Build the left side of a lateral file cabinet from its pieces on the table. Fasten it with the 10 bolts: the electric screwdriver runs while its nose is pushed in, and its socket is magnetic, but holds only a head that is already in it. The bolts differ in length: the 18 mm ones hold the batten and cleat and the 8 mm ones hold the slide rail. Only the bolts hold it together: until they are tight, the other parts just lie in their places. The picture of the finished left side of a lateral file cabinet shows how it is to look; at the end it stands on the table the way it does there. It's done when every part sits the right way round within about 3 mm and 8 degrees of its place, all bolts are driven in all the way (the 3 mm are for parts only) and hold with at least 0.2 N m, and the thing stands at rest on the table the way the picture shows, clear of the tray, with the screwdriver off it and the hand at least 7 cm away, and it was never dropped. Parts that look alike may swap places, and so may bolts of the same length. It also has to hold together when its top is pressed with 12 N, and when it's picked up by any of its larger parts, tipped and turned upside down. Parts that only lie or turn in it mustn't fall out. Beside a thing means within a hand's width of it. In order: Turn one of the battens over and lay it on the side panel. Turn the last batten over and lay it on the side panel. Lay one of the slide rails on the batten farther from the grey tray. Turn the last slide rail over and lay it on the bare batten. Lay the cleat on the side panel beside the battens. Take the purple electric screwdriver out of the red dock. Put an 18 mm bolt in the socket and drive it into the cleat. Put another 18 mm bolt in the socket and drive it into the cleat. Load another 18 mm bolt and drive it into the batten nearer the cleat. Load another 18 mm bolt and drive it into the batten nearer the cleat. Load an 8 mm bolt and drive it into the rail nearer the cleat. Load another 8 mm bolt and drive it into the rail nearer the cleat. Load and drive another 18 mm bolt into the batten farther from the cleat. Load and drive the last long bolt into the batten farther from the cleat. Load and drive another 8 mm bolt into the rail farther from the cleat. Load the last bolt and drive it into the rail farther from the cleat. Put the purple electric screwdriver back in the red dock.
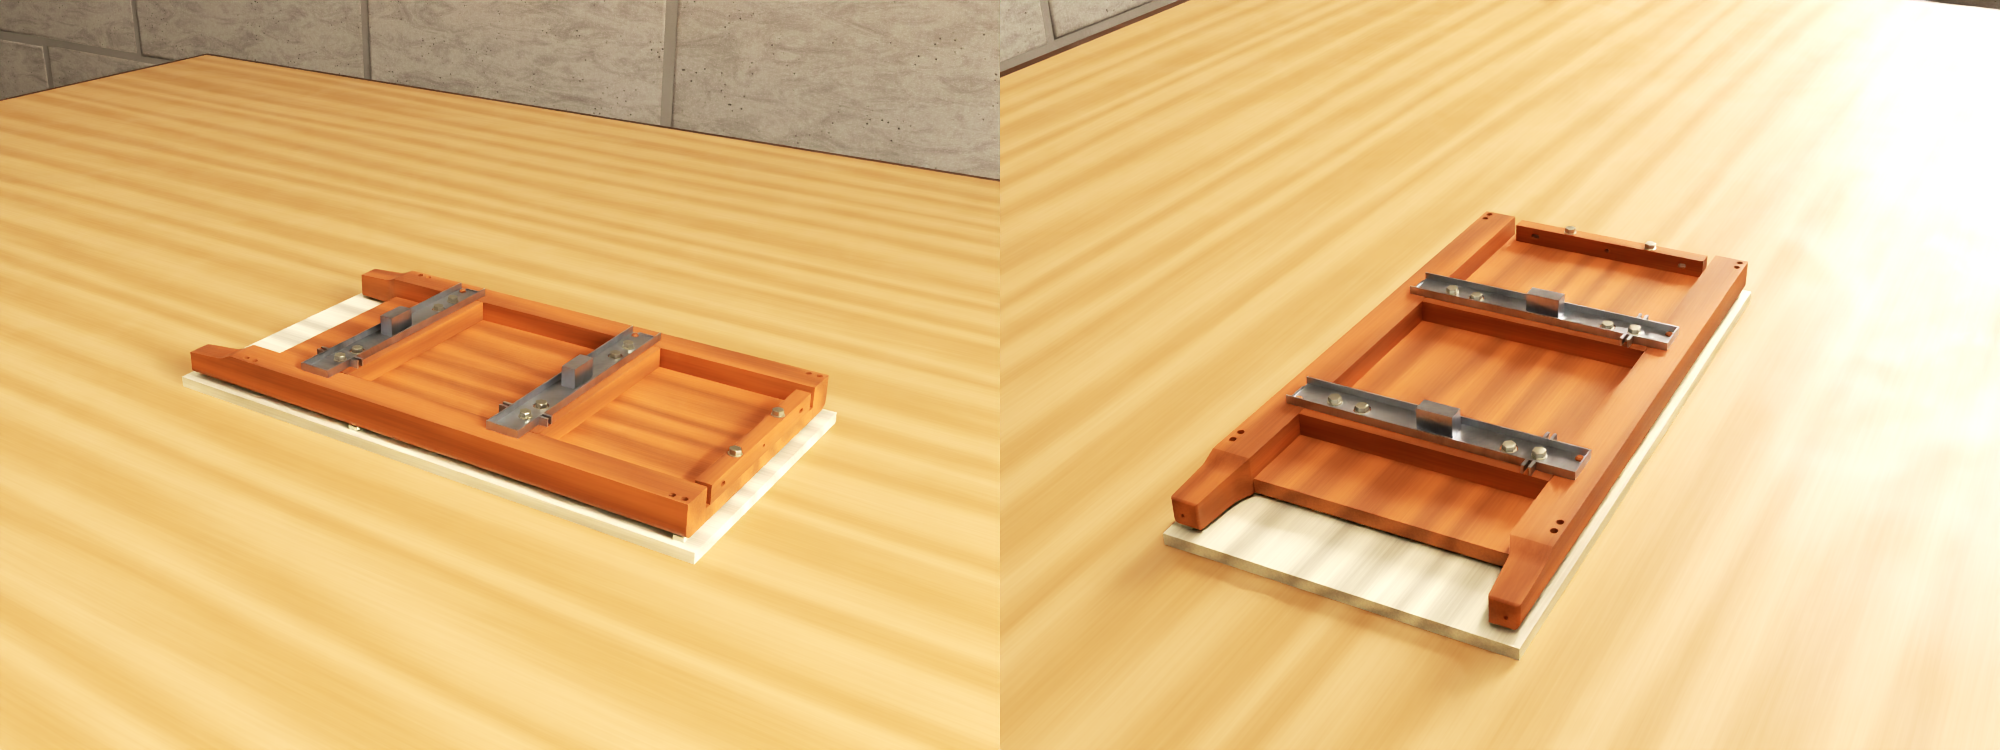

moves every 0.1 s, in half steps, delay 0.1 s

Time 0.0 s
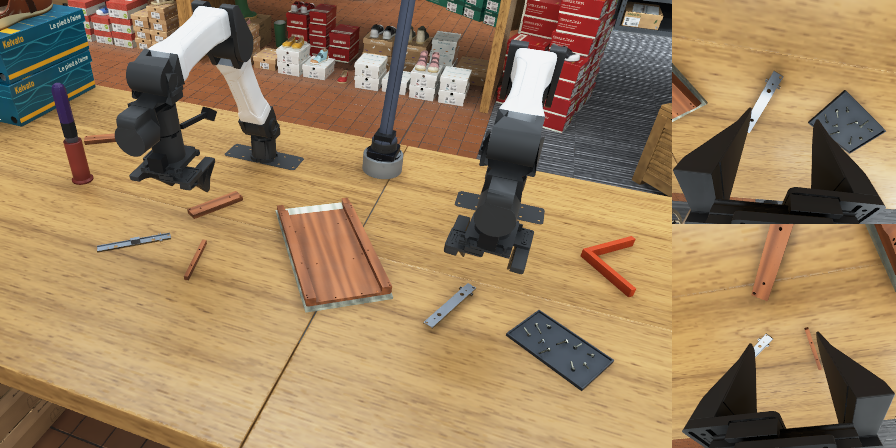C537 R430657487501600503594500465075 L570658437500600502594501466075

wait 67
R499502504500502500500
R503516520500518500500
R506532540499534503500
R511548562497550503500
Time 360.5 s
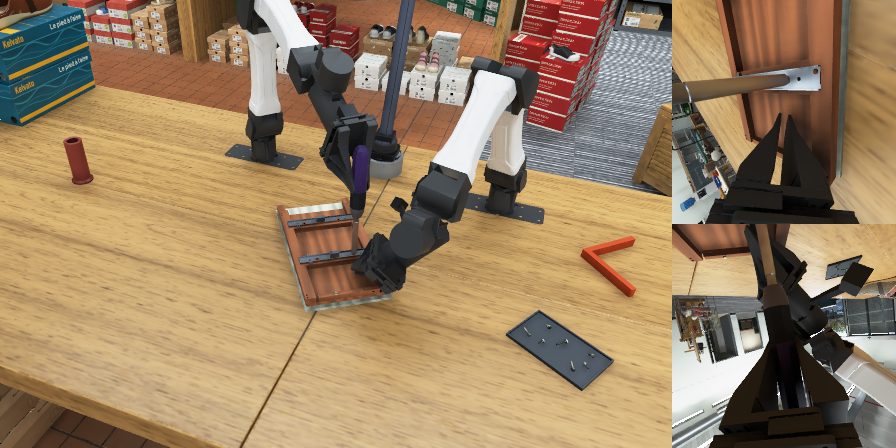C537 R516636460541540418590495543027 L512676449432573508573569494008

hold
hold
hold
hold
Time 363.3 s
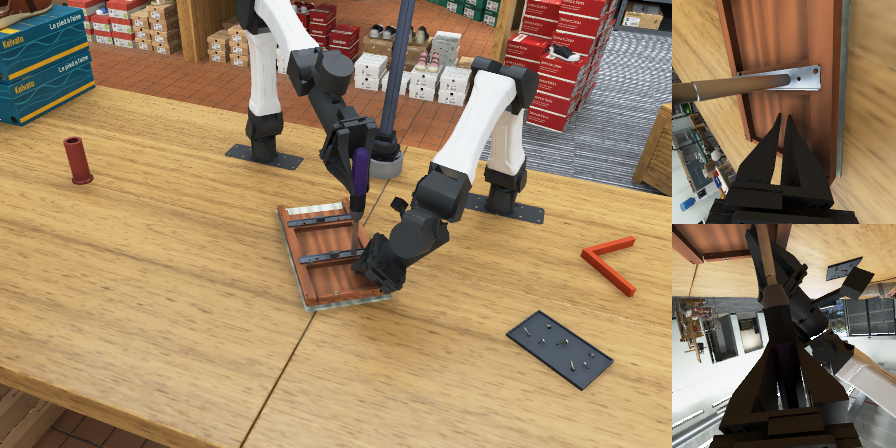C537 R516637460541540418590495543027 L512676449432573508573569494008

R460642565551500531500
R462638565
R463636564549500529500
hold
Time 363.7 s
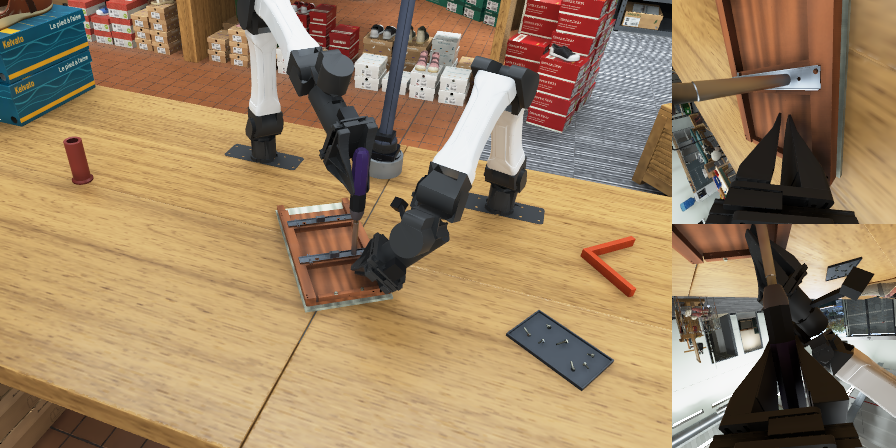C537 R516637460541540418590495543027 L512676449432573508573569494008

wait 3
R463634562
R473604548538502523500
R481564530524502513500
R486536515513500508500
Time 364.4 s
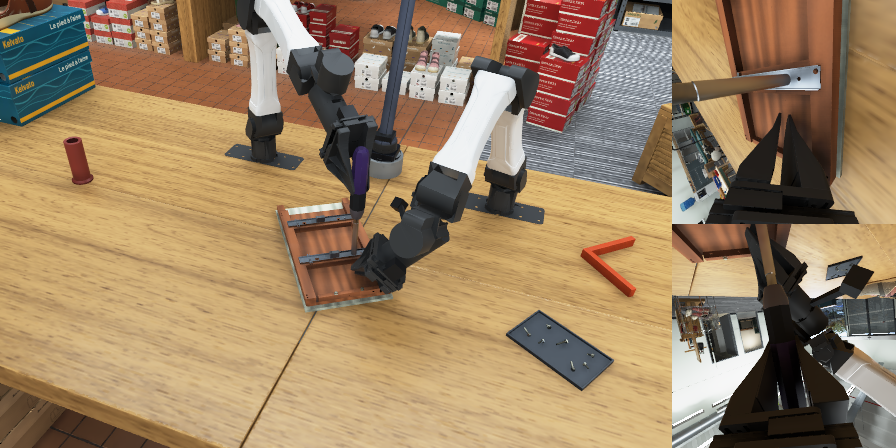C537 R516636460541539418591495542027 L512676449432573508573569494008

R498508507505500502500
R499504504503500501500
R496508506
R493542517516500509500
R481582530529500517500
R471618549540500524500
R464650566551498531500
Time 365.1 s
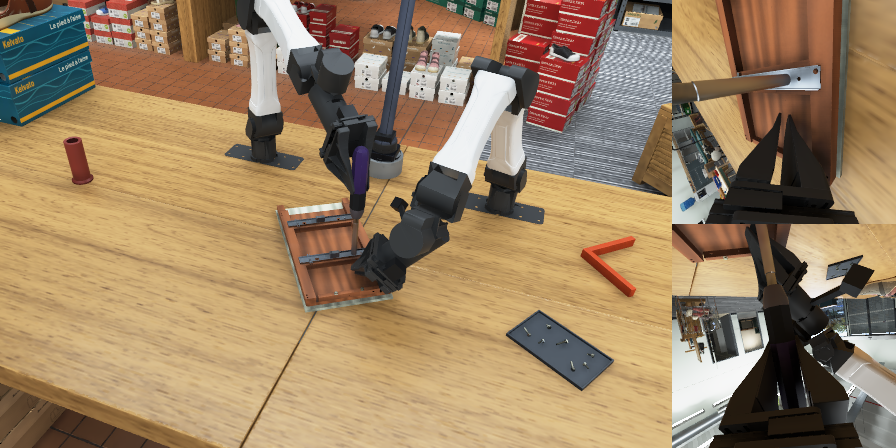C537 R516636460540540418591495542027 L512676449432573508573569494008

R458656568554500532500
R459654570554500532500
R457652569
hold
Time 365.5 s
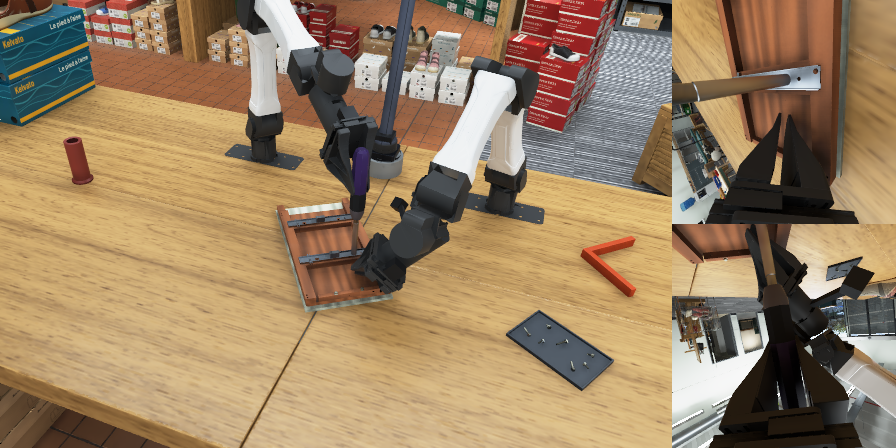C537 R516637460541540418590495542027 L512676449432573508573569494008

R458646566551500531500
R459642564551500529500
R462642565
R462642565
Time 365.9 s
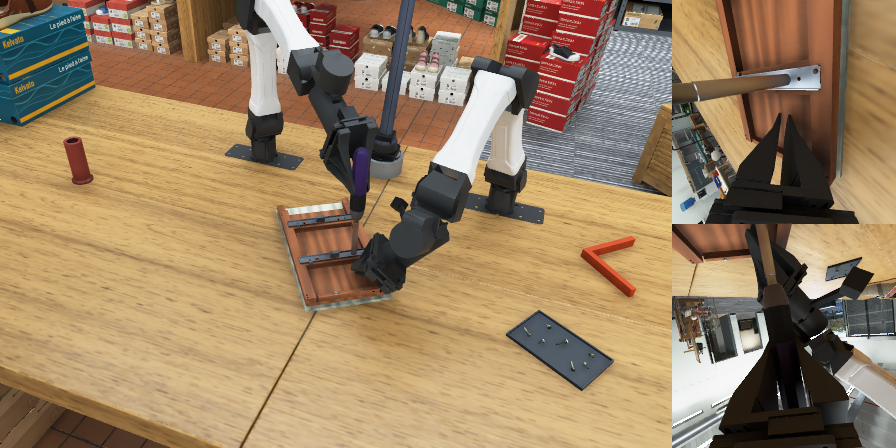C537 R516637460541540418590495543027 L512676449432573508573569494008

hold
R462640565549502529500
hold
hold
R460640561
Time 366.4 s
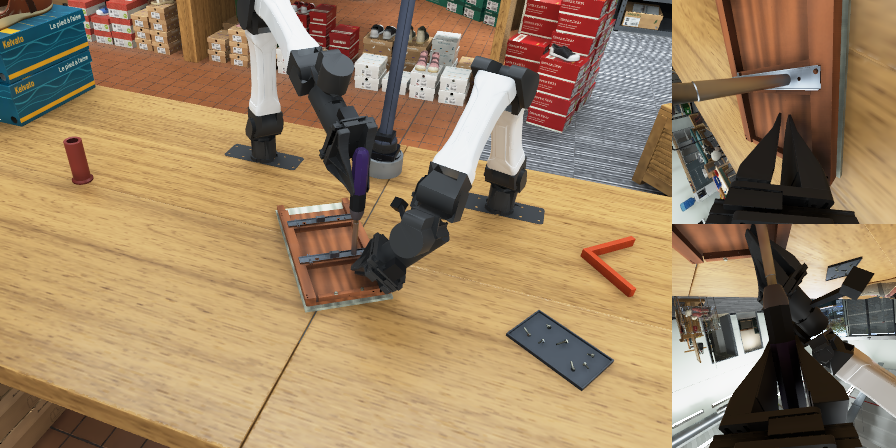C537 R516637460541540418590495543027 L512676449432573508573569494008

R468612548540500524500
R480570528527500516500
R491532512513500508500
R499492498500502500500
R505454485487502492500
